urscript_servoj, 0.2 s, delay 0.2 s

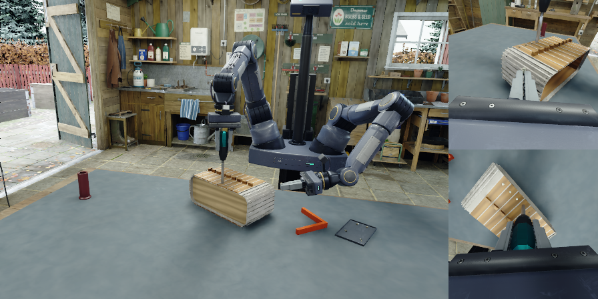R joints -13 35 -23 75 -7 69 -25, 551 -270 266, 2 1 -100, 35 -94 0, 31. L joints 15 67 18 92 77 44 23, 542 -47 137, 23 -95 -19, -97 -24 0, 2. Torso joints 531. Base. Camera 1608 -47 567, -94 -20 -28, -21 98 3
servoj([-0.2255, 0.6153, -0.4005, 1.3045, -0.1150, 1.2041, -0.4281]) # right
rq_move(184) # right
servoj([0.2637, 1.1711, 0.3096, 1.6051, 1.3460, 0.7695, 0.4017]) # left
rq_move(251) # left
set_torso([0.531])
set_base([0.000, 0.000, 0.0000])

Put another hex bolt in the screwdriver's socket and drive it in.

servoj([-0.3625, 0.6512, -0.4542, 1.3236, -0.2353, 1.2010, -0.2880]) # right
rq_move(255) # right
servoj([0.2639, 1.1703, 0.3100, 1.6065, 1.3466, 0.7691, 0.4007]) # left
rq_move(255) # left
